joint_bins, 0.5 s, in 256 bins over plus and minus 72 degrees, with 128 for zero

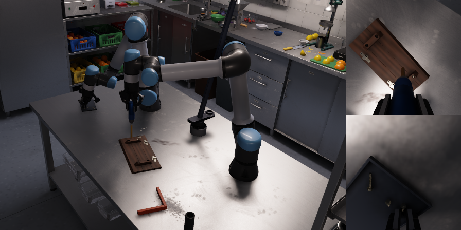R joints -41 10 143 170 97 23, 442 -620 790, 13 -28 -95, 91 42 0, 8. L joints 40 14 85 101 91 70, 432 -63 1032, 2 0 -100, 50 -87 1, 32. Camera 1267 1269 1892, -56 -67 -50, -79 62 5

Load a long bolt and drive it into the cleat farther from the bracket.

128 128 128 128 128 128 0 128 128 128 128 128 128 67
